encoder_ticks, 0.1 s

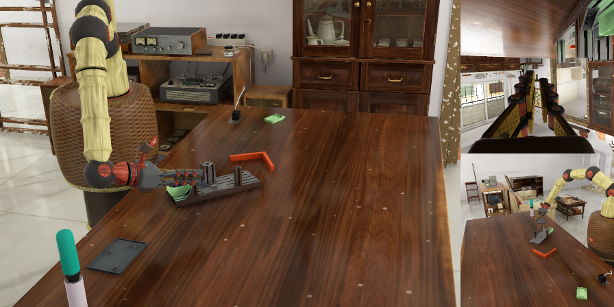R joints 63 56 29 60 66 87 33, 534 -428 130, 68 68 -27, -70 71 0, 6. Torso joints 247. Base. Camera 1089 -1768 809, -29 87 -39, 95 30 -4
2767,2686,2375,2726,2802,3040,2429,6,247,0,0,2048

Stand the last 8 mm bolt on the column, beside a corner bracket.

2761,2670,2395,2752,2809,3029,2399,7,247,0,0,2048
